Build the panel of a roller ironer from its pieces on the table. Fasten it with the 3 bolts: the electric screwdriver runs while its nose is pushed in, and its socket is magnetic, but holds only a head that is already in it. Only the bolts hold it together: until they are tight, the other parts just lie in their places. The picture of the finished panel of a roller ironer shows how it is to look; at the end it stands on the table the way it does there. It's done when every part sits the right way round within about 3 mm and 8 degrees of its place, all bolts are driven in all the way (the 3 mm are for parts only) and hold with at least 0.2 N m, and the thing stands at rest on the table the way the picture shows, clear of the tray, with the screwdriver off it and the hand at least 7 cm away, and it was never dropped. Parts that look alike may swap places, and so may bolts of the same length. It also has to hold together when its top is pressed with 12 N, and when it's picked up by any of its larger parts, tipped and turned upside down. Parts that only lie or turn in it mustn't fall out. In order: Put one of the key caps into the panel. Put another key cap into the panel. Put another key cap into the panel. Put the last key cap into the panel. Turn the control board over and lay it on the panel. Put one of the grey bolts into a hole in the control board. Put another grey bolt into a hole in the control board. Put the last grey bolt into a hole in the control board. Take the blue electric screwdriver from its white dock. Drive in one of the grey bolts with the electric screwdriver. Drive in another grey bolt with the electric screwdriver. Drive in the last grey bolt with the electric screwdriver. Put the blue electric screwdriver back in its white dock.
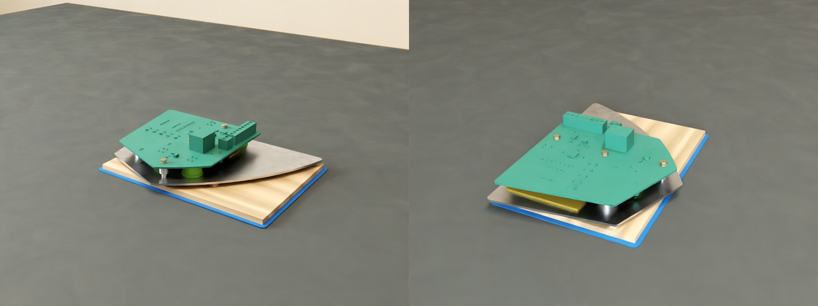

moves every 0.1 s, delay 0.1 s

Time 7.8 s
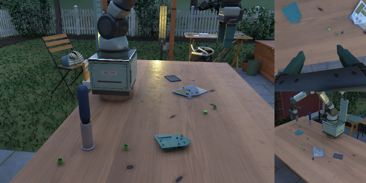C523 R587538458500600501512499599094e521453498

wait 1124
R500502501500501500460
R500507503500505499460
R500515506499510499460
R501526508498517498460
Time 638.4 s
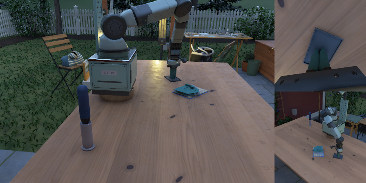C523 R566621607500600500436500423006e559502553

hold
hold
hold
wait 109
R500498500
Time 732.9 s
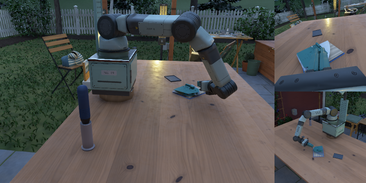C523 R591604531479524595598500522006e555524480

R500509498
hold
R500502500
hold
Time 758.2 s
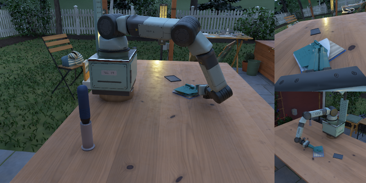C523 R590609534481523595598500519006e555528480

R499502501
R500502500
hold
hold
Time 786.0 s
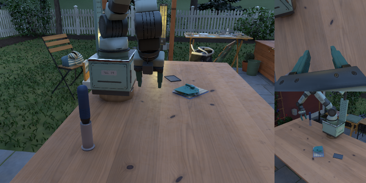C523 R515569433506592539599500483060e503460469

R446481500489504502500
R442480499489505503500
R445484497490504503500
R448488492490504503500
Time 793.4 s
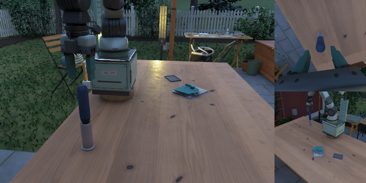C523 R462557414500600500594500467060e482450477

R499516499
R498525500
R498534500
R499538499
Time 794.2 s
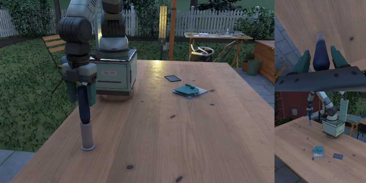C523 R461580413500600501594500467060e481459464

R500506500
R501502499
hold
R500500500500500500460
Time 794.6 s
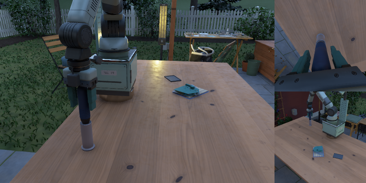C523 R461582413500600500594500467060e481461462

hold
hold
hold
R499500501500500500500
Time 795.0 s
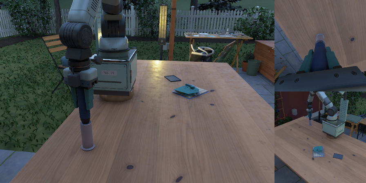C523 R462582413500600500594500467036e481461462

hold
hold
R499500500
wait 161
R499499500
R499495500
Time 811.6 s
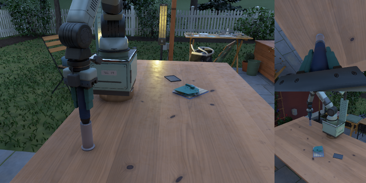C523 R462582413501600500594499467036e480461462

R500489500
R501477500
R501466499
R500460499
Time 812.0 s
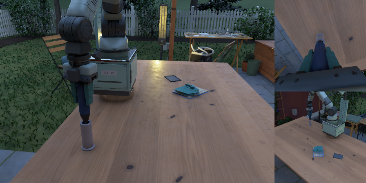C523 R462576413500600500594500467036e481459465

R500459500
R500460502
R502461504
R510470510500499500500
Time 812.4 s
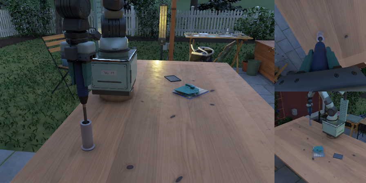C523 R462560414500600500595500467036e482452474

R521480517500497500500
R534490521500492500500
R545496520500487500500
R553501515500481500500
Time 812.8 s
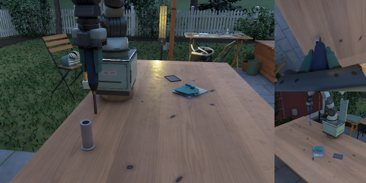C523 R472553421500600500597500475036e484446484

R556503510501477500500e510498508
R559503507501474500500
R558501505500474499500
R559502506500474499500
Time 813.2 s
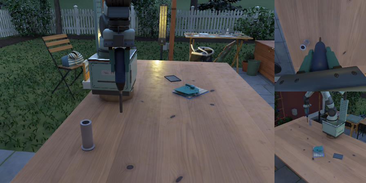C523 R495554425500600501600500508036e489445489

R555504509500475500500
R553504514500474500500
R553502518500474500500
R549500523500475499500
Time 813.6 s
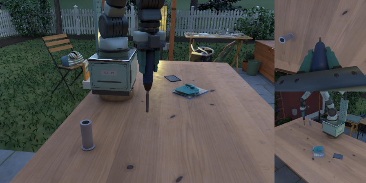C523 R518556430500600500590500543036e496446489

R549501529500475499500
R548501533500475500500
R547501536500474500500
R545501536500474500500
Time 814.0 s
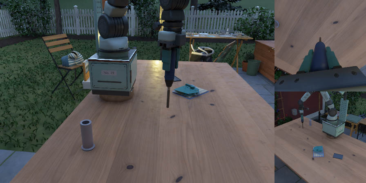C523 R538557442500600500569500573036e501445493

R544501535500475500500
R542502535501475500500
R538503536501475500500
R533503541500475499500
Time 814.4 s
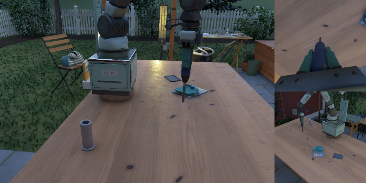C523 R555558457500600501538500593036e507446497

R529502549500474499500
R525501552500474500500
R525501553500474500500
R524502552500475500500
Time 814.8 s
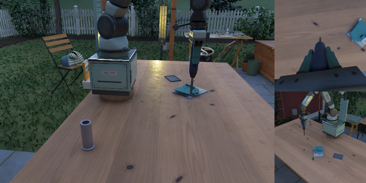C523 R567559477500600500502500600036e511446501

R523502555501474500500
R521503554500474500500
R519503552500475500500
R514503553500475500500
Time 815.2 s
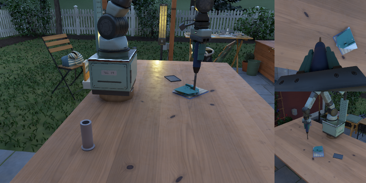C523 R576561499500600500465500594036e515447507

R507502553501475500500
R500503556501474500500
R497504555500475500500
R496504558500475500500
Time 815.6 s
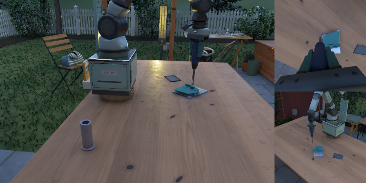C523 R578562522500600500434499575036e519448513

R497503557500475500500e509504513
R496504557500475500500
R496507553501477500500
R497511541501482500500
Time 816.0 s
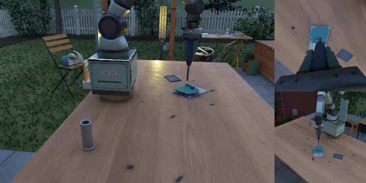C523 R576564545500600500412500547036e523449519

R498514528500488500500
R498513513500494500500
R499510504
R499505500
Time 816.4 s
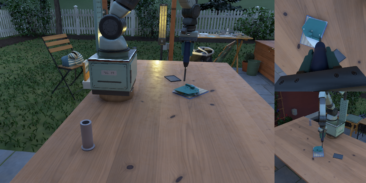C523 R575570555500600500405500533036e528452524

R500501499
hold
hold
hold
R500499500
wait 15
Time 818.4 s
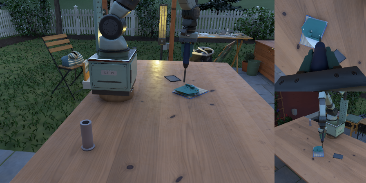C523 R575571555500600500406500533036e529453524

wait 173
R500499499
R500501497
R500502494
R500504493
R500506494
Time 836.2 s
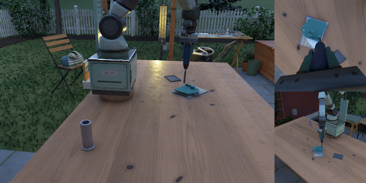C523 R575572554500600500406500533036e529453524

R499507497
R499506499
R499505500
R499503500
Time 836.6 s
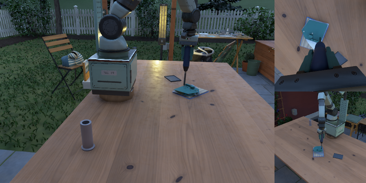C523 R575575552500600500406500533036e531454523

R499501501
R499500501
R499500501
R499499501
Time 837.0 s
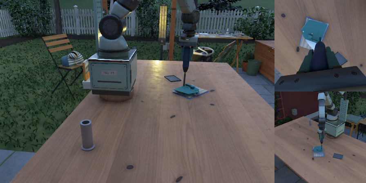C523 R575576553500600500406500533036e532455524

R499498501
hold
R499498501
hold
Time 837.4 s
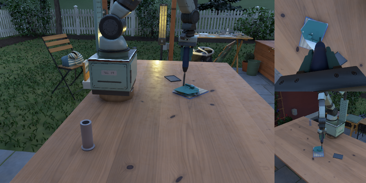C523 R574576553500600500406500533036e531454524

R500499500
hold
R501500499
R501501500
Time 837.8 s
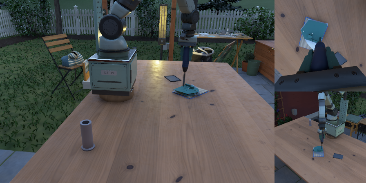C523 R574576553500600500406500533036e531454524

R500503499
R499504500
R499505499
R500505500
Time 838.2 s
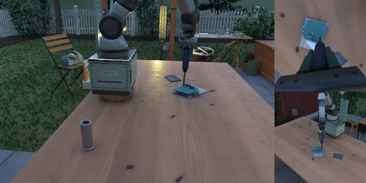C523 R574577553500600500406500533036e532455524

R500506500
R499505500
R499505499
hold
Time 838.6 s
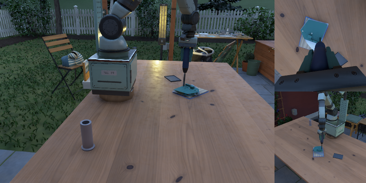C523 R574577553500600500406500533036e532455524

hold
hold
hold
hold
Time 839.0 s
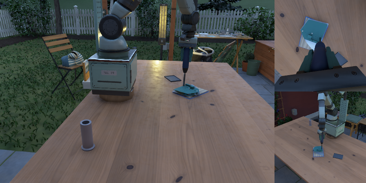C523 R574577553500600501406500533036e532455524

hold
hold
hold
hold
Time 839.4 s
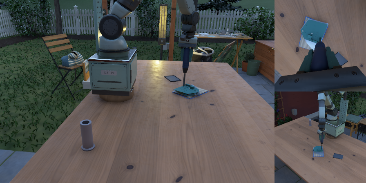C523 R574577553500600501406500533036e532455524

hold
hold
hold
hold
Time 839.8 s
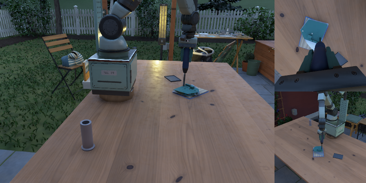C523 R574578553500600501406500533036e532455524

hold
hold
hold
hold
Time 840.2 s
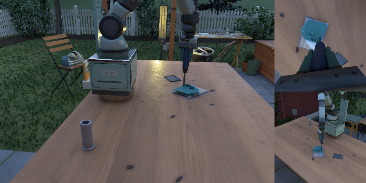C523 R574578553500600501406500533036e532455524

hold
hold
hold
hold
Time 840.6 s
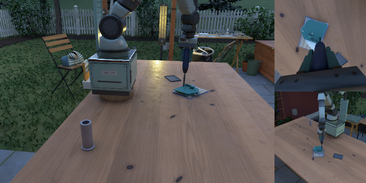C523 R574578553500600501406500533036e532455524

hold
hold
hold
hold
